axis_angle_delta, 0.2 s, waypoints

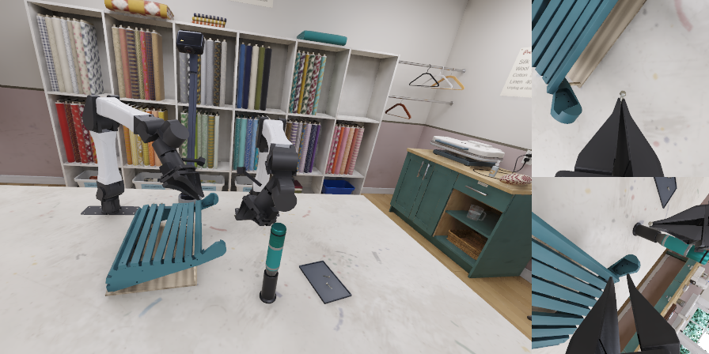R 304 70 204, 50 51 -70, 17 74 65, 16. L 352 191 159, -7 -48 -88, -54 75 -37, 1. Camera 990 135 556, -91 18 -37, 15 98 11

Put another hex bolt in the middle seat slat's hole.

right position: 0.1 0.1 0.1; rotation: 0.76 -0.46 -0.47 0.3
left position: -1.4 -3.8 0.8; rotation: -0.57 0.65 0.51 7.9; gripper: 0.0
